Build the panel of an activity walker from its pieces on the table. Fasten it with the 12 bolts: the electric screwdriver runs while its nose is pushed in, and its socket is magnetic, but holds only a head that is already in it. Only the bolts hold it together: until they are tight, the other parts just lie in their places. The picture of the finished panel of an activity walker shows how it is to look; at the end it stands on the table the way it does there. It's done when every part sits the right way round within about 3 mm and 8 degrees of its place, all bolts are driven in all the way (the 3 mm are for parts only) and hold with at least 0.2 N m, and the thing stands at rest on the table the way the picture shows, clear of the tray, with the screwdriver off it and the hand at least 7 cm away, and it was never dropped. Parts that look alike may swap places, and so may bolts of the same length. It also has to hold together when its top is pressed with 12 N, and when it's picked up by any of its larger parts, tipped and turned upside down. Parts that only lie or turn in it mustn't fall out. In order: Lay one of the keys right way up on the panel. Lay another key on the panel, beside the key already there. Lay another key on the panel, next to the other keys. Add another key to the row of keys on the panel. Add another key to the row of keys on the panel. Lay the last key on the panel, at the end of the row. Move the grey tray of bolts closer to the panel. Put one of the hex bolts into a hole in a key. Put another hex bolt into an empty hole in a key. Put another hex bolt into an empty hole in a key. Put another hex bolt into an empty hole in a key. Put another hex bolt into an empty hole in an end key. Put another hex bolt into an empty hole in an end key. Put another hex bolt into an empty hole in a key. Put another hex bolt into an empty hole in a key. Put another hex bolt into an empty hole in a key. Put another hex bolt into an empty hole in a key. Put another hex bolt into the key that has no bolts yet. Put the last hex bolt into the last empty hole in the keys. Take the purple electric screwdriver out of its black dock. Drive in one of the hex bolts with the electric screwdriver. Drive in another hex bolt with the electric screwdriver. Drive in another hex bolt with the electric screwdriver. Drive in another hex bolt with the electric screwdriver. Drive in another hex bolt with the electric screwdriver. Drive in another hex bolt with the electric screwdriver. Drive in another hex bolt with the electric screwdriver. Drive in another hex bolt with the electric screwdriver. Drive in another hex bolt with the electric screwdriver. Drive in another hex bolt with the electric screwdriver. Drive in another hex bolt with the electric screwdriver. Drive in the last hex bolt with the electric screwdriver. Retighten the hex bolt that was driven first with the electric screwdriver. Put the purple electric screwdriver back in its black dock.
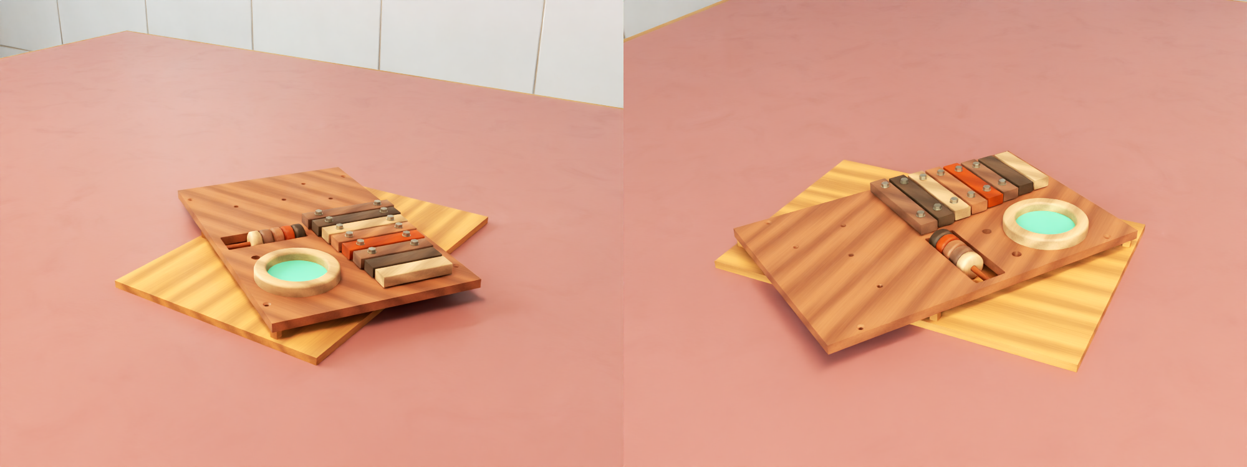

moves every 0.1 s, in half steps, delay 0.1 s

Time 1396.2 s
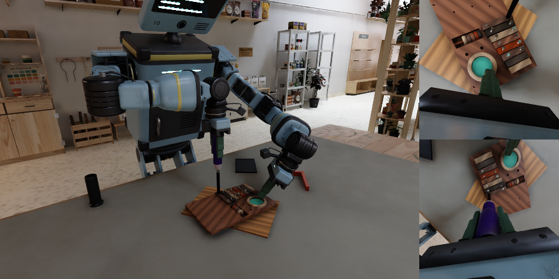C518 R504572433501600499538499408035e433516402 L539607423447584506512500599000e560548495

hold
hold
hold
hold
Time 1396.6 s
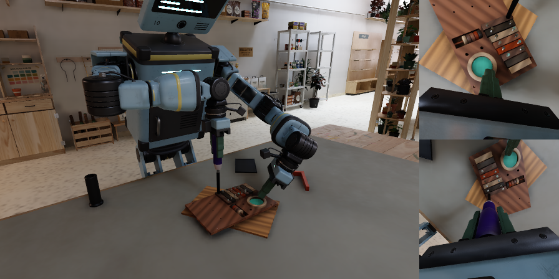C518 R504572433501600499538499408035e433516402 L539607423447584506512500599000e560548495

hold
hold
hold
hold
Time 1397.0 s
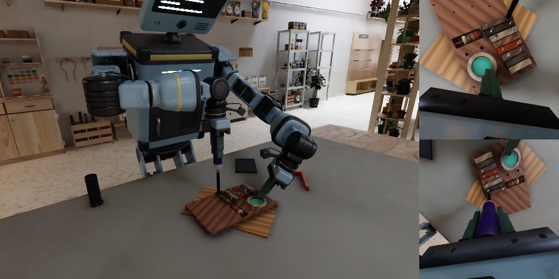C518 R504572433501600499538499408035e433516402 L539607423447584506512500599000e560548495

hold
hold
hold
hold
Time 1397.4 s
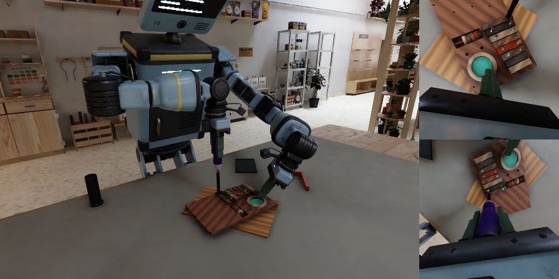C518 R504572433501600499538499408035e433516402 L539607423447584506512500599000e560548495

hold
hold
hold
hold
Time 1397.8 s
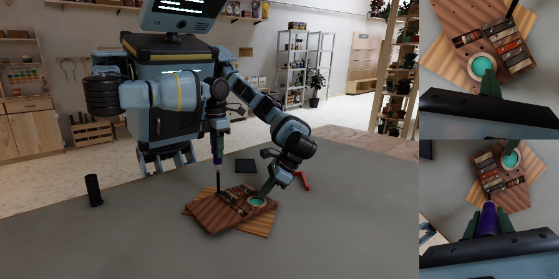C518 R504572433501600499538499408035e433516402 L539607423447584506512500599000e560548495

hold
hold
hold
hold
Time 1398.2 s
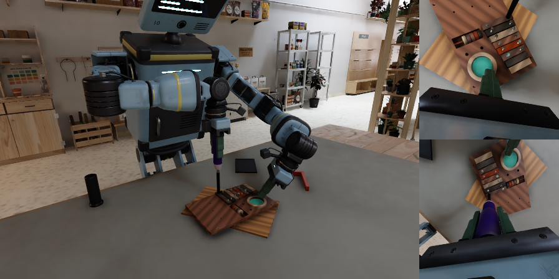C518 R504572433501600499538499408035e433516402 L539607423447584506512500599000e560548495

hold
hold
hold
hold
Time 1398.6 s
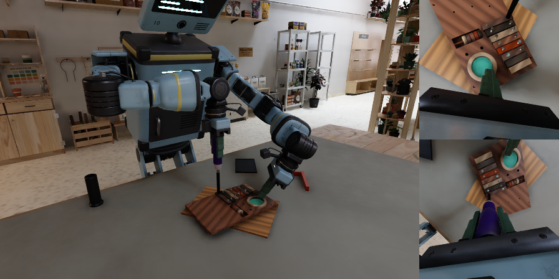C518 R504572433501600499538499408035e433516402 L539607423447584506512500599000e560548495

hold
hold
hold
hold
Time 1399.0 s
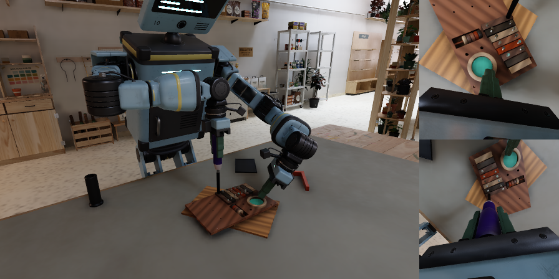C518 R504572433501600499538499408035e433516402 L539607423447584506512500599000e560548495

hold
hold
hold
hold
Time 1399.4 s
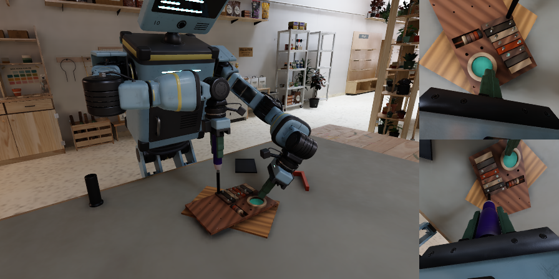C518 R504572433501600499538499408035e433516402 L539607423447584506512500599000e560548495

hold
hold
hold
hold
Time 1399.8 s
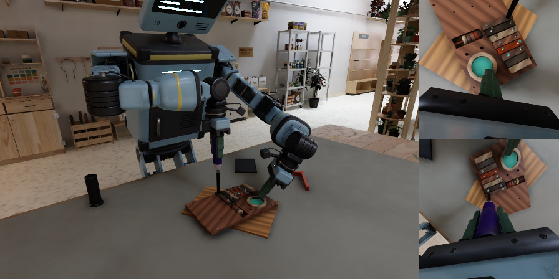C518 R504572433501600499538499408035e433516402 L539607423447584506512500599000e560548495

hold
hold
hold
hold
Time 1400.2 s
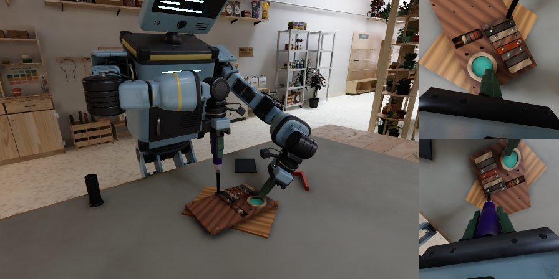C518 R504572433501600499538499408035e433516402 L539607423447584506512500599000e560548495

hold
hold
hold
hold
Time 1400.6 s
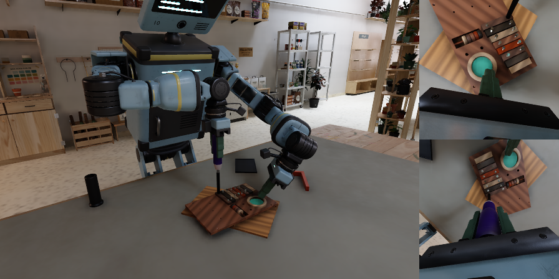C518 R504572433501600499538499408035e433516402 L539607423447584506512500599000e560548495

hold
R502500499
R502498499
R502494499
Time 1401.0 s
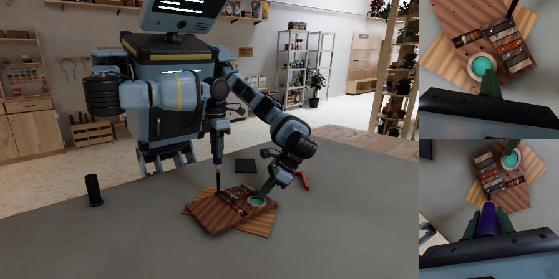C518 R504572433501600499538499408035e433516402 L539607423447584506512500599000e560548495

R500492500
R500488500
R502490499
R504492492
